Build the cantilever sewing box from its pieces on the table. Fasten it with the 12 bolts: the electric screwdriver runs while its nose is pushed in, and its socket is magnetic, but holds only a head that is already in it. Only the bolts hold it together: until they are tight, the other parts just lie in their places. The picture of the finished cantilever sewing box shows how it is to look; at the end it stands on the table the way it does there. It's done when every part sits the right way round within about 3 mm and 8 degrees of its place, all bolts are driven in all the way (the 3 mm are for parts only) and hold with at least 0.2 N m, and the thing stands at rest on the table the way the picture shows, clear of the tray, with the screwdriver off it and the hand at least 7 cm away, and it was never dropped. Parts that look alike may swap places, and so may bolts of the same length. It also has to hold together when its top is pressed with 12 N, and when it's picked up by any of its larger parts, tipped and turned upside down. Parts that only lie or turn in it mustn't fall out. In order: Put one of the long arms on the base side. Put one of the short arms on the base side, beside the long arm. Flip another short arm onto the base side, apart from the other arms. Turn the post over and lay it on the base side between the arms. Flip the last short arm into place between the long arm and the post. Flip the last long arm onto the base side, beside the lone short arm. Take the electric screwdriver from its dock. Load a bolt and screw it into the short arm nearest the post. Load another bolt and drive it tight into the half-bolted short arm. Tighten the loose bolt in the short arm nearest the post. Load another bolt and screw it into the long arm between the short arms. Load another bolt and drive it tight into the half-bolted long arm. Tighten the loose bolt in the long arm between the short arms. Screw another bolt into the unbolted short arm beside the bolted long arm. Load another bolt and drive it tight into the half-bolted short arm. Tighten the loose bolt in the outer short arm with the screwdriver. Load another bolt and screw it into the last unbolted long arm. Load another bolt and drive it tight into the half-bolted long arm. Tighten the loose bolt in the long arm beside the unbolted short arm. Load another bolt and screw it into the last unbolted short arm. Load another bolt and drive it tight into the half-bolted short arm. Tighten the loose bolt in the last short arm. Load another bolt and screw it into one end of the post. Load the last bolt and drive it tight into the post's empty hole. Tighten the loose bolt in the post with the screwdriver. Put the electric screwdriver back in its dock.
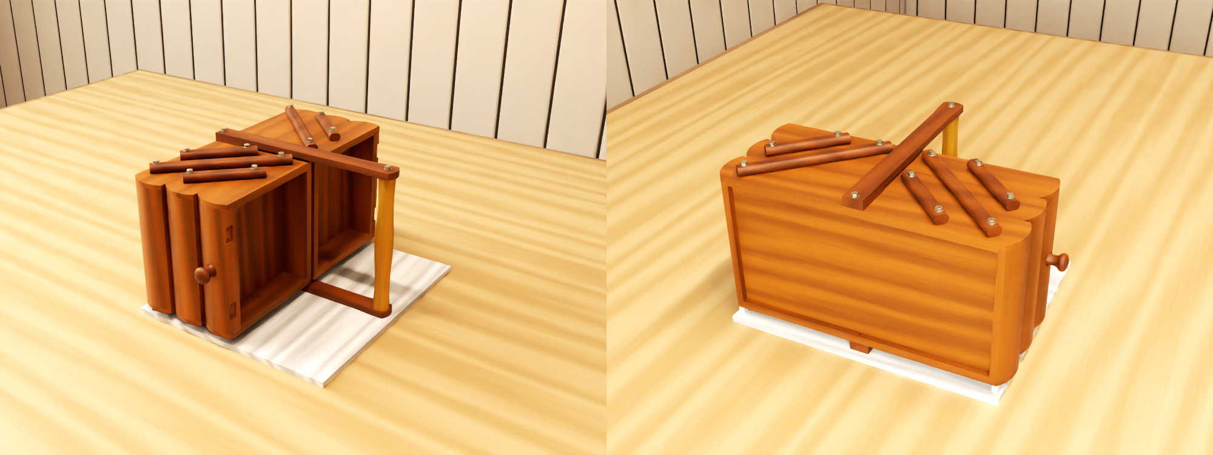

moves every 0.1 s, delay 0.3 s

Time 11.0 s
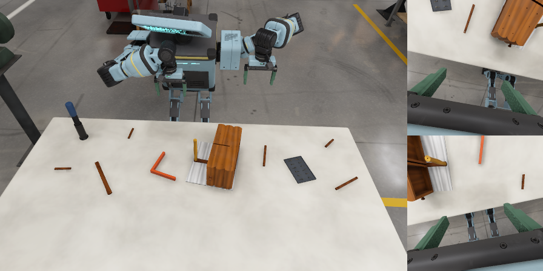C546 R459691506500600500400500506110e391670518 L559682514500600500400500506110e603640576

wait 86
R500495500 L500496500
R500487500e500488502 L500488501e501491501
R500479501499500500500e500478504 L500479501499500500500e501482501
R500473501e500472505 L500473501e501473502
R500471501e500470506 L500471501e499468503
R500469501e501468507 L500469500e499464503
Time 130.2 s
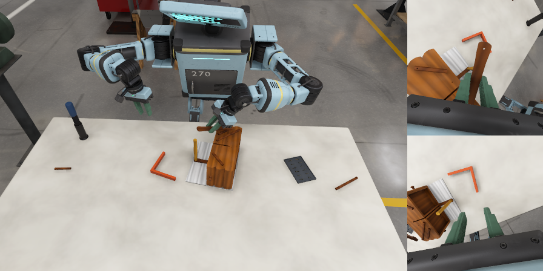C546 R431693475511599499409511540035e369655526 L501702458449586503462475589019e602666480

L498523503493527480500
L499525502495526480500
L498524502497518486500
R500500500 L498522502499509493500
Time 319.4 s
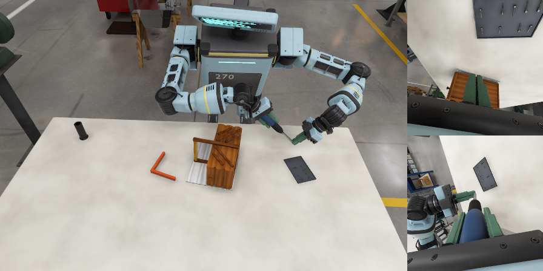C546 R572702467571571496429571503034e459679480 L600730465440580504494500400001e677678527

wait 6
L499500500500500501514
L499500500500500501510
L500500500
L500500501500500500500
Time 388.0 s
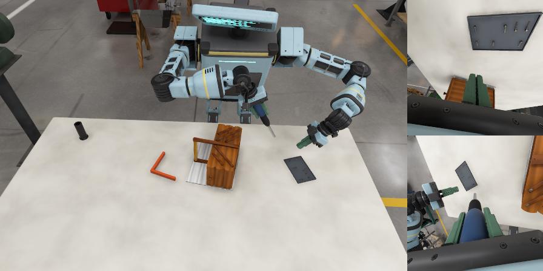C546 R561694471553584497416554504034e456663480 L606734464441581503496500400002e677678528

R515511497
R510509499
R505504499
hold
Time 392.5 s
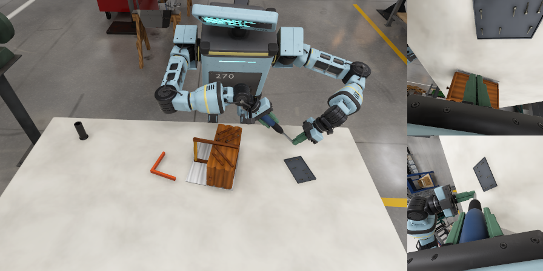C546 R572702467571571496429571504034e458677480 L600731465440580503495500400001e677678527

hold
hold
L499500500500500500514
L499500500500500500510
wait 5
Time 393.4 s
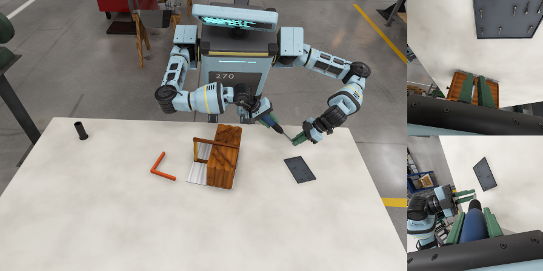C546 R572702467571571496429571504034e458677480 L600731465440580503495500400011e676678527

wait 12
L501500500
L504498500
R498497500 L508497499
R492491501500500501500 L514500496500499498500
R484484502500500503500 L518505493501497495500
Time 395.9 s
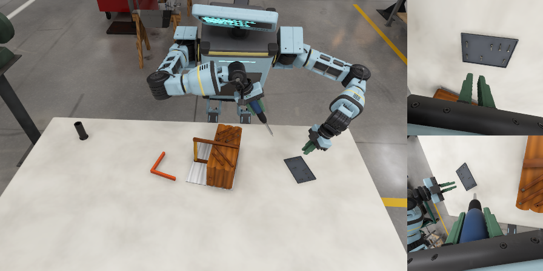C546 R554687472548588497412548505034e453660481 L613739457464593502512507401011e674679522

R469480515501500518500 L513518486501490484500e488507483
R469482516501500517500e500475507 L512520487500491485500
R471487515500500513500 L510519488499494490500
R476503512502500511500 L506524496501497494500
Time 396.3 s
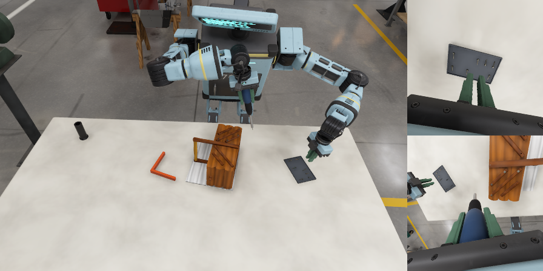C546 R541679478522598499403522505034e454645482 L619746451487599501528505404010e671682515

R484507508501500508500 L503510496
R491512505500500505500 L500503499
R496513502
R499510501
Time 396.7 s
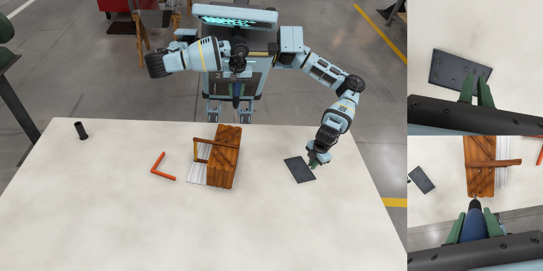C546 R530676484503600500400503505034e453638485 L622754447500600500536500407010e666685510

R500505500
hold
hold
hold
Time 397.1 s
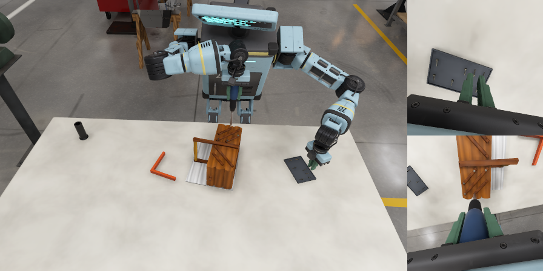C546 R528681485500600500400500505034e452640484 L622754447500600500536500407010e666686510

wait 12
R500501501
R500502502
R499503502
R499503502
R500502502
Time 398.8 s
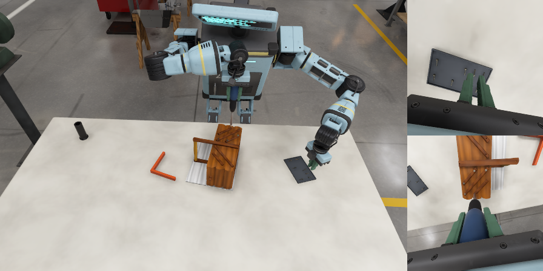C546 R528682485500600500400500505034e452640484 L622754447500600500536500407010e666686510

R500501501
R500501500
R500501500
R500501500
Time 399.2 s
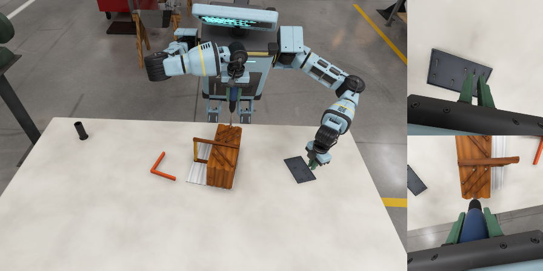C546 R528683486500600500400500505034e452641484 L622754447500600500536500407010e666686510

hold
R500500500
R500501500
hold
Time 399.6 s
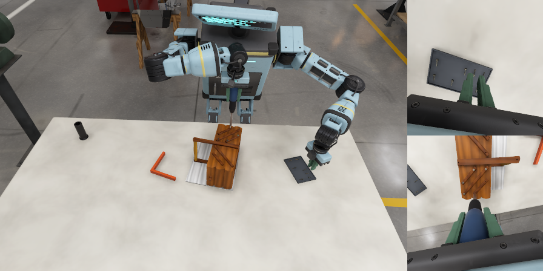C546 R528684486500600500400500505034e452641484 L622754447500600500536500407010e666686510

R500500500
R500501501
R500502501
R500502501
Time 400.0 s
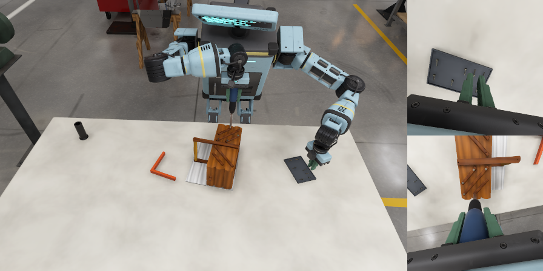C546 R528685486500600500400500505034e451642484 L622754447500600500536500407010e666686510

R500501500
R500501500
hold
R500500501
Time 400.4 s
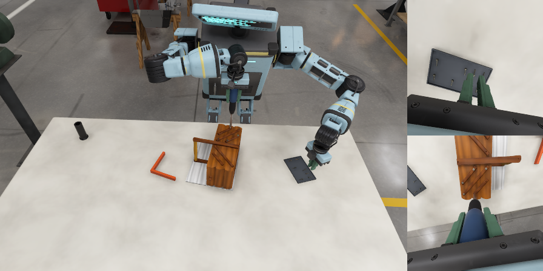C546 R528686486500600500400500505034e451642484 L622754447500600500536500407010e666686510

R500500500
R500500500
R500500500
hold
R500499500
hold
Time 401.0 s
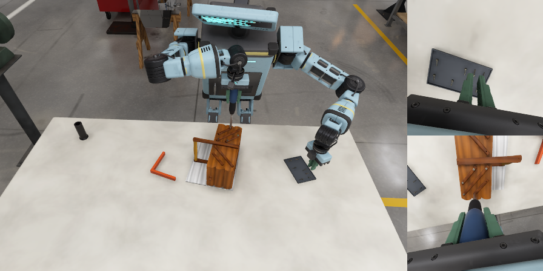C546 R528686486500600500400500505034e451643484 L622754447500600500536500407010e666686510

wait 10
R501499501
R501500501
R501500502
R501501502
R500501501
R499500499
R498500498
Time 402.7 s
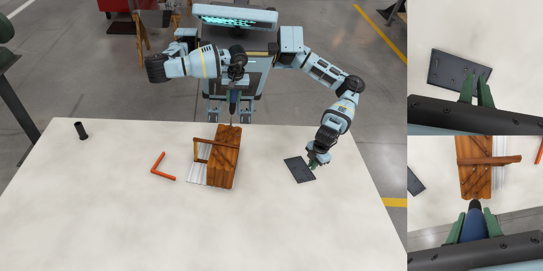C546 R528686486500600499400500505034e452643483 L622754447500600500536500407010e666686510

R497500498501500500500
R499500499
R501500500
R503500501
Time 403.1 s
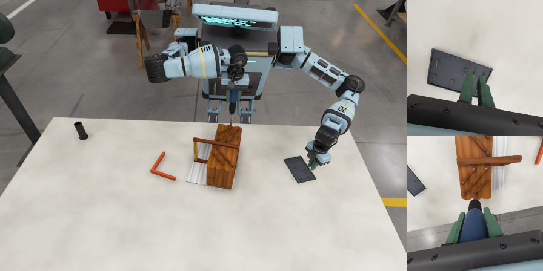C546 R528686486500600500400500505034e451643484 L622754447500600500536500407010e666686510

R503500501
hold
R499500500
hold
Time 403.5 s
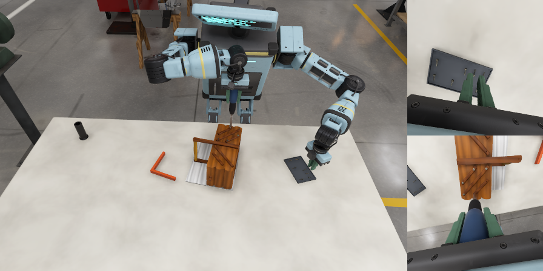C546 R528686486500600500400500505034e452643483 L622754447500600500536500407010e666686510

hold
hold
hold
Re504522494
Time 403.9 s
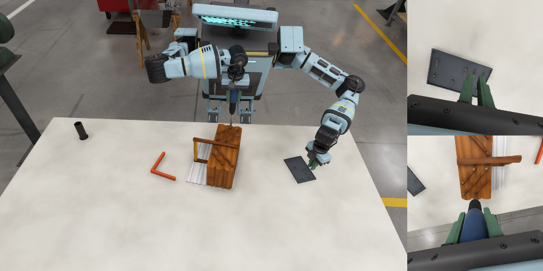C546 R528686486500600500400500505034e452643483 L622754447500600500536500407010e666686510

hold
R500500500
R501500502
hold
R501500502
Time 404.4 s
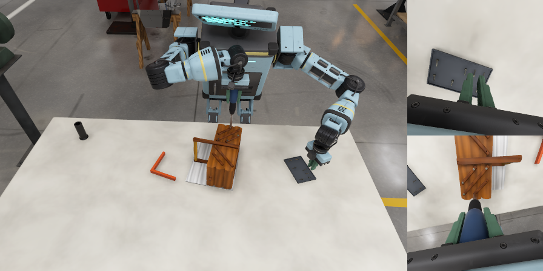C546 R528686486500600500400500505034e453648482 L622754447500600500536500407010e666686510

hold
R500500500
R498500499
R498500498
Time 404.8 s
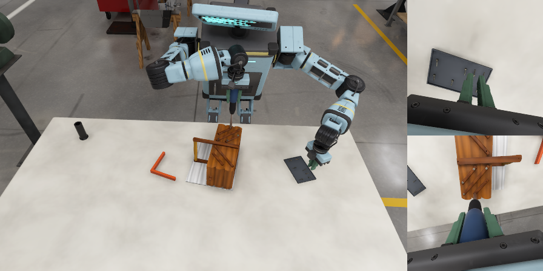C546 R528686487500600499400500505034e453648482 L622754447500600500536500407010e666686510

hold
hold
R502500500
R503500501
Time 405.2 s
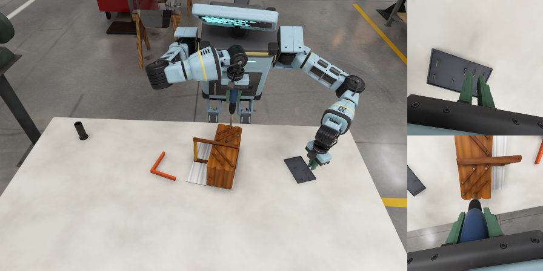C546 R528686486500600500400500505034e452648482 L622754447500600500536500407010e666686510

hold
R500499500
R499499500
hold
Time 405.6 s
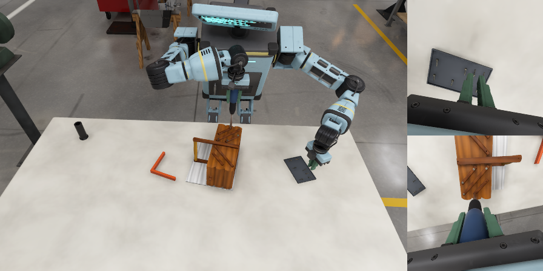C546 R528686486500600500400500505034e453648482 L622754447500600500536500407010e666686510

hold
hold
hold
Re504515497
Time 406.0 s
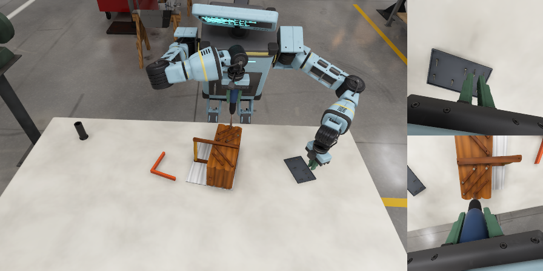C546 R528686486500600500400500505034e453648482 L622754447500600500536500407010e666686510

hold
R500501500e500502500
hold
R499501500e498495501
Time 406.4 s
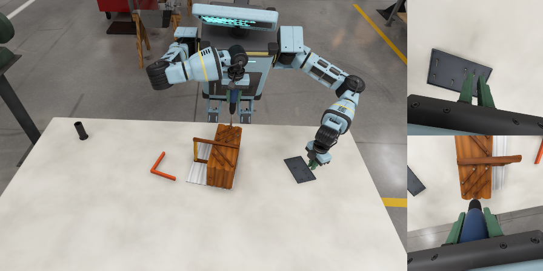C546 R528686486500600500400500505034e454651481 L622754447500600500536500407010e666685510

hold
hold
hold
hold
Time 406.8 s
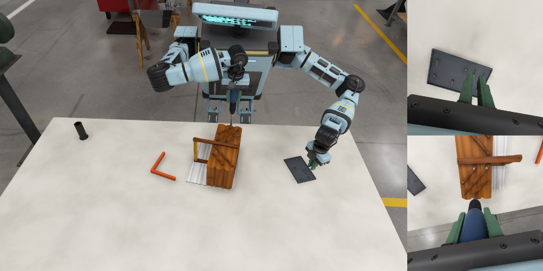C546 R528686486500600500400500505034e453651481 L622754447500600500536500407010e666685510

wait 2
R498501500
R497500500
R497500500
hold
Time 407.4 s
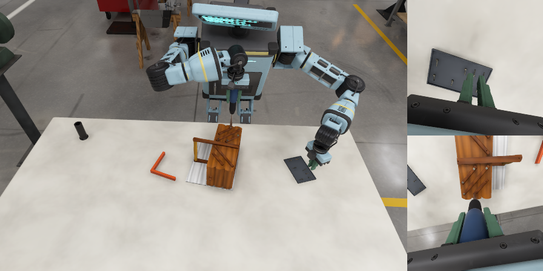C546 R528686486501600500400501505034e453650482 L622754447500600500536500407010e666685510

R501500499
R503500499
R504500500
hold
